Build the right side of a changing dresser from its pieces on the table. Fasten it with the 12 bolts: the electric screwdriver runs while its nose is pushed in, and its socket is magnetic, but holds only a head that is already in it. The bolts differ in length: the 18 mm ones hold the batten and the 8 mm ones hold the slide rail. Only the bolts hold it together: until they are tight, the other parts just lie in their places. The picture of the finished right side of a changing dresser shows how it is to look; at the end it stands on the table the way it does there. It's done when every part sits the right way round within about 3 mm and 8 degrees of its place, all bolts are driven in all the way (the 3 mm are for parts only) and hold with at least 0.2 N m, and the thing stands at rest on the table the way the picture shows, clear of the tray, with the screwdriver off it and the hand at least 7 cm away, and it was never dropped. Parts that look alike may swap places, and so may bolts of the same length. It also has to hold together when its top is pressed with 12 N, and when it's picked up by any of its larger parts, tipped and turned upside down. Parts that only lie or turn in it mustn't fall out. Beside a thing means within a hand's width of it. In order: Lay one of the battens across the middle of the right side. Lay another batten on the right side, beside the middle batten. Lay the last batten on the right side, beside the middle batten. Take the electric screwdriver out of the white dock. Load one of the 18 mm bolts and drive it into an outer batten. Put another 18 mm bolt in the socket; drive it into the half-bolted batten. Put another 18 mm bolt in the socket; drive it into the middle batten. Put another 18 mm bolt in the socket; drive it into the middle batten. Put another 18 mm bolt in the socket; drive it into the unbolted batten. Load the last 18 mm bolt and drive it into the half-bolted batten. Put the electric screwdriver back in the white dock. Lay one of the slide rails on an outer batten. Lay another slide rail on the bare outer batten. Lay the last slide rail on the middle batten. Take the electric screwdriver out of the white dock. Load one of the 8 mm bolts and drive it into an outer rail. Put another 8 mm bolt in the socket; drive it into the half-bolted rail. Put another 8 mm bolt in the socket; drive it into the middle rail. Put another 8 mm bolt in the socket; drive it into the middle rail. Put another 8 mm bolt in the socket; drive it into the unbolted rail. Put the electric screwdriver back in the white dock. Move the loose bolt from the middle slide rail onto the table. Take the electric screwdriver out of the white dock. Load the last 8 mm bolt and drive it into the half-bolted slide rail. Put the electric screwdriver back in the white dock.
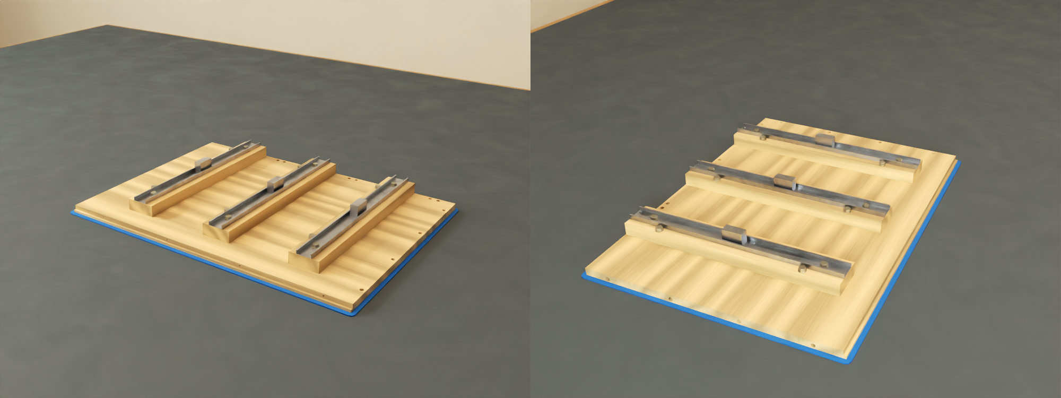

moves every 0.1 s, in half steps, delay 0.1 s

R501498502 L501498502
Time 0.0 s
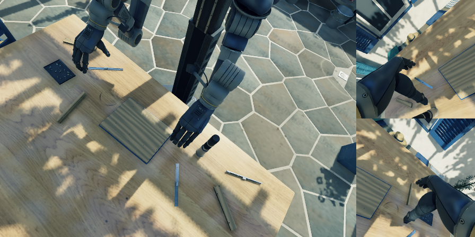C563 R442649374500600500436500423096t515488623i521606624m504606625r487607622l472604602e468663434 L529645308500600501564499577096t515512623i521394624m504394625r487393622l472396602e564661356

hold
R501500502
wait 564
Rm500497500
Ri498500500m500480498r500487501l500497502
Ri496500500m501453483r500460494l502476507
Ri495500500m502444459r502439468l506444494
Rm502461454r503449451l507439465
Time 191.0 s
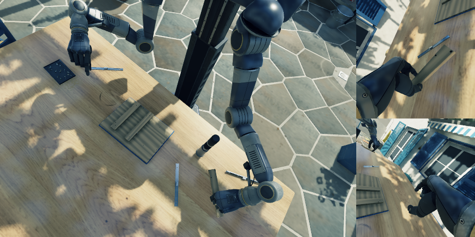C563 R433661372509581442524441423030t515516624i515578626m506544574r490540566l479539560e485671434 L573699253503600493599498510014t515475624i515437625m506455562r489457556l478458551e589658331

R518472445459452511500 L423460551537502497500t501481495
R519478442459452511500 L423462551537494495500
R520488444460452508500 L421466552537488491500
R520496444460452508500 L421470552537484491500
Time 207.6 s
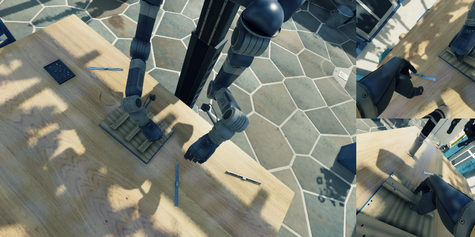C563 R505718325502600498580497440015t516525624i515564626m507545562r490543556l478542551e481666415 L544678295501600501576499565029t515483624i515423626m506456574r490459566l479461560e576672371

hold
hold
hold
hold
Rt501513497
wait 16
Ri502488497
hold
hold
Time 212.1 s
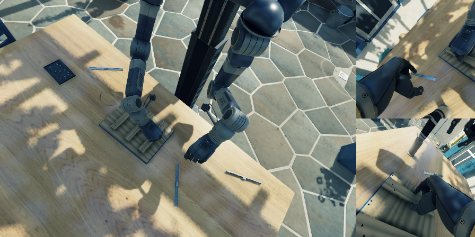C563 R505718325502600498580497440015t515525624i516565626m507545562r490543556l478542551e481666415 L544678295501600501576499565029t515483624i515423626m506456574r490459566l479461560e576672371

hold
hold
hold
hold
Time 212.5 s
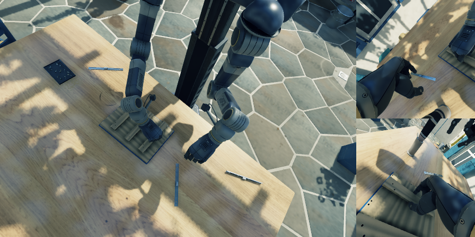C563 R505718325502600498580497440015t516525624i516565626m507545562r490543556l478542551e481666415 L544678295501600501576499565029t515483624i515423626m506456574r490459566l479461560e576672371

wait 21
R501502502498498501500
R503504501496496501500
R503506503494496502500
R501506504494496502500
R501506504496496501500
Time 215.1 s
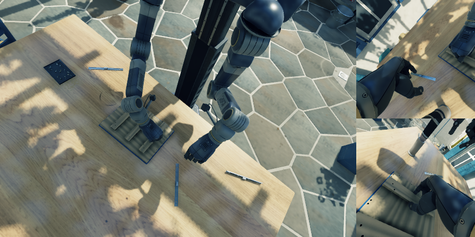C563 R506719325501600496581497442015t516525624i516565626m507545562r490543556l478542551e482666416 L544678295501600501576499565029t515483624i515423626m506456574r490459566l479461560e576672371

R501504502
R499502503
R496502506
R496502506
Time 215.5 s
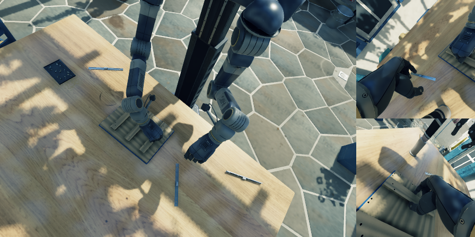C563 R506720325501600494582496443015t516525624i516565626m507545562r490543556l478542551e482667416 L544678295501600501576499565029t515483624i515423626m506456574r490459566l479461560e576672371

R495502504t501513497i501487496
hold
hold
R502500499
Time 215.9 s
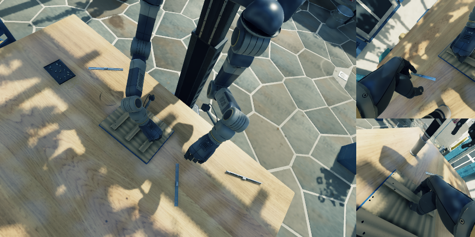C563 R505720325501600494582496443014t516526624i515565626m507545562r490543556l478542551e482667417 L544678295501600501576499565029t515483624i515423626m506456574r490459566l479461560e576672371

R504500499
R504500499t500511497i502486496
hold
R503498501i502489497
R501498502t500512497
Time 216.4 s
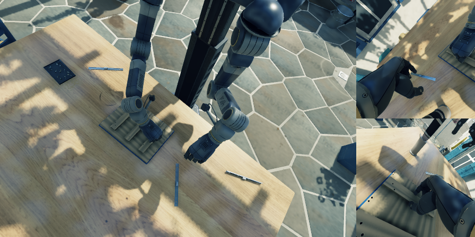C563 R505720325501600494582496443011t516527624i516561625m507545562r490543556l479542550e482667416 L544678295501600501576499565029t515483624i515423626m506456574r490459566l479461560e576672371

R499500504
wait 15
Rt501512498
hold
hold
R501500502t501512497
hold
hold
hold
hold
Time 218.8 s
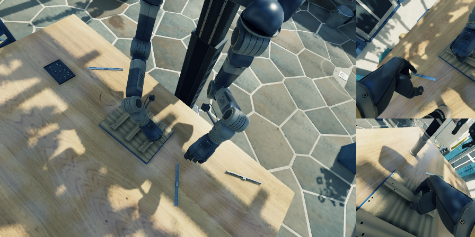C563 R505720325501600494582496443011t517527624i515562625m507545562r490543556l479542550e482667416 L544678295501600501576499565029t515483624i515423626m506456574r490459566l479461560e576672371

hold
hold
hold
hold
hold
hold
hold
hold
hold
hold
hold
hold
hold
hold
hold
hold
hold
hold
hold
hold
Ri501490497
Rt502512497
hold
hold
hold
hold
hold
hold
hold
hold
hold
hold
hold
hold
hold
hold
hold
hold
hold
hold
hold
hold
hold
hold
hold
hold
hold
hold
hold
hold
hold
hold
hold
hold
hold
hold
hold
hold
hold
hold
Rt501512496
hold
hold
Rt501512497
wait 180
Lt500501500i500498500m500500501
Lt500508501i501490501m499499514r500501505l500500501
Lt500518501i503481500m498489534r499497529l501503516
Lt500525499i505476498m498459547r498469552l498487540
Lt501521497i505483498m498445535r498441548l494453545
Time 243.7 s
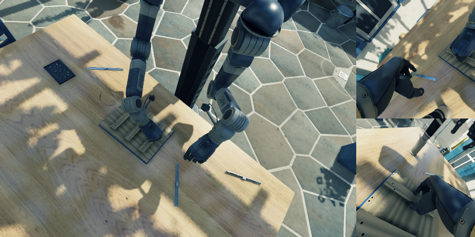C563 R505720325501600494582496443011t517527624i515561625m507545562r490543556l479542550e482667416 L544678295501600501576499565042t515491625i516413627m506455590r489461575l480463564e576672371

Lt500513498i503490499m500454516r499443525l492438527
Li502496499m500473502r499462504l495451504
Lm500488500r500483498l499477494
Ll500490495
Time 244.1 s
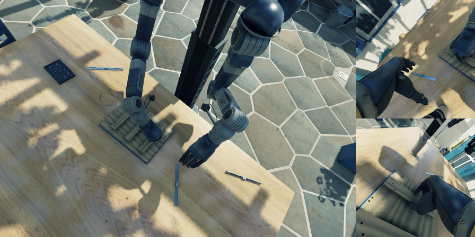C563 R505720325501600494582496443011t517527624i515561625m507545562r490543556l479542550e482667416 L544678295501600501576499565096t515513623i521395625m504399625r488401623l472405607e576672371

hold
hold
hold
hold
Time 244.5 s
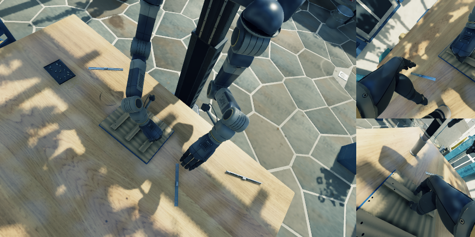C563 R505720325501600494582496443012t516526624i515562625m507545562r490543556l479542550e482667416 L544678295501600501576499565096t515512623i521399626m504394625r488393622l472396602e576672371

Rt501510498i501492498
Rt500504499i500497499
Rt500499500i500501500
Rt500498500i500502500
Rt500497500i500503500
Rt500496500i500504500
Rt500491500i500511500m500499505r500498504l500498504
Rt499493500i500510500m500498507r500497506l500497505
Rt499497501m500498508r500497507l500497506
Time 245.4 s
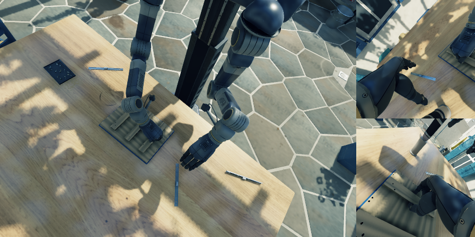C563 R506720325501600494582496443020t516521624i515568625m507545563r490543557l479541551e482667416 L544678295501600501576499565096t515512623i521399626m504394625r488393622l472396602e576672371

Ri500503500m499500506r500499506l500499505
Rm499501505l500500504
hold
R499496503r500500501
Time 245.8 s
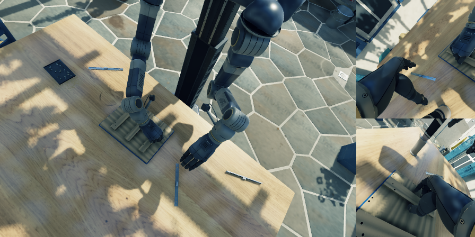C563 R505720325501600494582496443027t516518625i515575625m506543572r490540565l479539558e482667416 L544678295501600501576499565096t515512623i521399626m504394625r488393622l472396602e576672371

R501490502t499500499
R501480502
R501466502
R501454502
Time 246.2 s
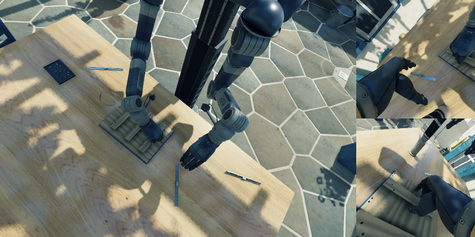C563 R505719325501600494582496443027t515518624i515576625m506544574r490540566l479539559e482667417 L544678295501600501576499565096t515512623i521399626m504394625r488393622l472396602e576672371

R501458502
R499470503
R499482503
hold
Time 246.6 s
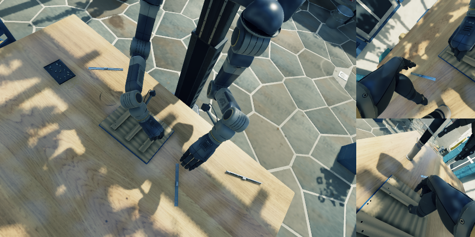C563 R505710325501600494582496443027t515518624i515576625m506544574r490540566l479539559e481666416 L544678295501600501576499565096t515512623i521399626m504394625r488393622l472396602e576672371

Rt500500501
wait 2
Rt500499500i499502500
Rt500493501i499509501
Rt500483501i499519501
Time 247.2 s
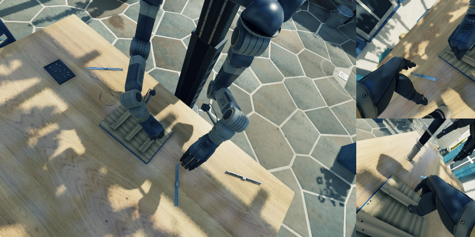C563 R505709325501600494582496443027t515517625i515576625m506544574r490540566l479539559e481666416 L544678295501600501576499565096t515512623i521399626m504394625r488393622l472396602e576672371

Rt500475499i500525499
Rt500478497i501520497
hold
hold
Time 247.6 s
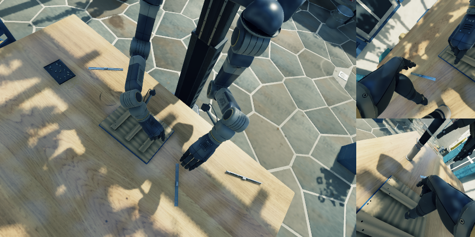C563 R505709325501600494582496443064t515494625i515602625m506544574r490540566l479539559e481666416 L544678295501600501576499565096t515512623i521398626m504394625r488393622l472396602e576672371

hold
hold
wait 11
Li500496499
hold
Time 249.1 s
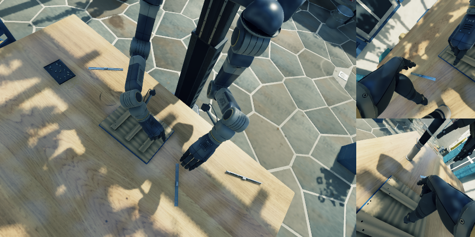C563 R505709325501600494582496443071t515488623i515606624m506544574r490540566l479539559e481666416 L544678295501600501576499565096t515512623i521398625m504394625r488393622l472396602e576672371

hold
hold
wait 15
L499496509501500502500
L496494518502498506500
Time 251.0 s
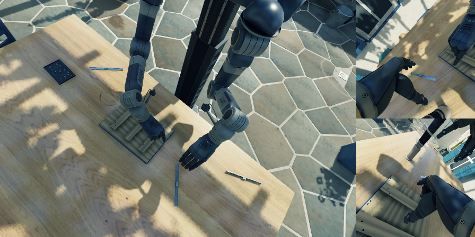C563 R505709325501600494582496443071t515488623i515606624m506544574r490540566l479539559e481666416 L544678295500600501576499565096t515512623i521394624m504394625r488393622l472396602e576672371

L493490534505496515500
L491482552512492528500
L494476566520488537500
L500474570523488545500
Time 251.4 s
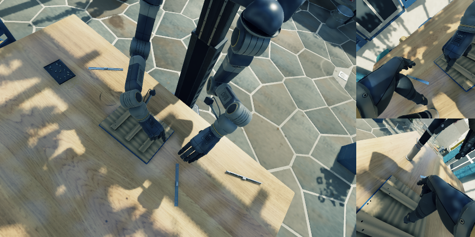C563 R505709325501600494582496443071t515488623i515606624m506544574r490540566l479539559e481666416 L542675304485599507573506568096t515512623i521394624m504394625r488393622l472396602e576672377

L507472568524486549500
L518468562527484550500
L528466554527486552500
L535468545527486552500e464492524
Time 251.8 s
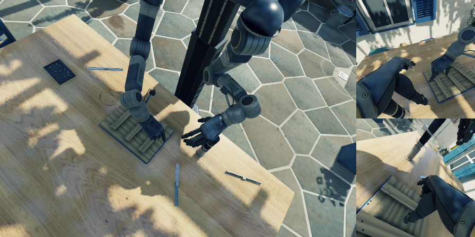C563 R505709325501600494582496443071t515488623i515606624m506544574r490540566l479539559e481666416 L543668319448583521559518578096t515512623i521394624m504394625r488393622l472396602e573669391

L546468534527486550500
L553468523527486550500
L558472509527486550500
L563478497527486550500
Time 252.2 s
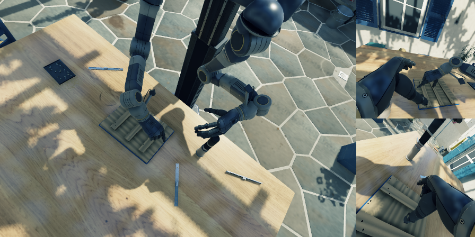C563 R505709325501600494582496443071t515488623i515606624m506544574r490540566l479539559e481666416 L552659326419552526542521588096t515512623i521394624m504394625r488393622l472396602e566668394

L564482483525488551500
L564486471525488551500
L559490464523488545500
L553494459520488537500
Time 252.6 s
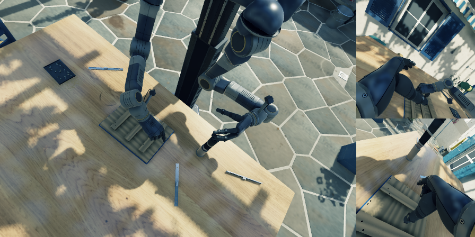C563 R505709325501600494582496443071t515488623i515606624m506544574r490540566l479539559e481666416 L566654320403512523525516596096t515512623i521394624m504394625r488393622l472396602e567670386

L542496464515492529500
L527498475509494518500
L512500487
L503500497
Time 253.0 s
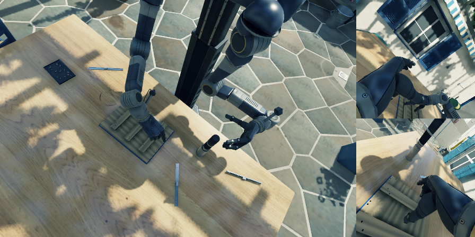C563 R505709325501600494582496443071t515488623i515606624m506544574r490540566l479539559e481666416 L574653313402491517516511598096t515512623i521394624m504394625r488393622l472396602e570671379

L501498502500500500500
hold
hold
B500501500
B499508500
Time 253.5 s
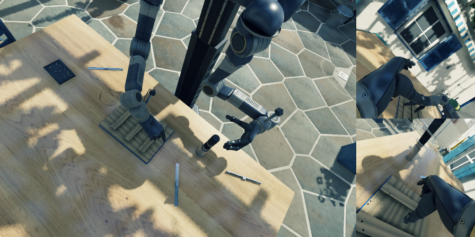C563 R505709325501600494582496443071t515488623i515606624m506544574r490540566l479539559e481666416 L574653312402491517516511598096t515512623i521394624m504394625r488393622l472396602e571671378

B499519500
B499526499
B499521499
B499510500
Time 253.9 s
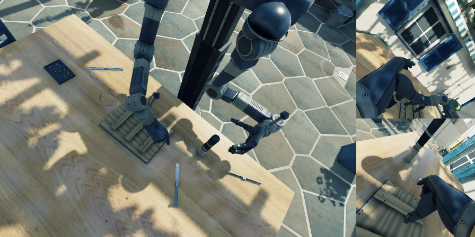C563 R512709320501600494582496443071t515488623i515606624m506544574r490540566l479539559e487666412 L581653308402491517516511598096t515512623i521394624m504394625r488393622l472396602e576671374

hold
R489498510497502499500
R494498506
hold
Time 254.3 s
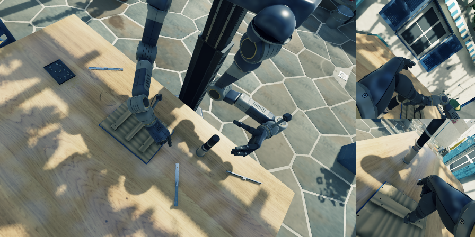C563 R513709320501600494582496443071t515488623i515606624m506544574r490540566l479539559e489667411 L581653307402492517516511598096t515512623i521394624m504394625r488393622l472396602e578671373

hold
hold
hold
hold
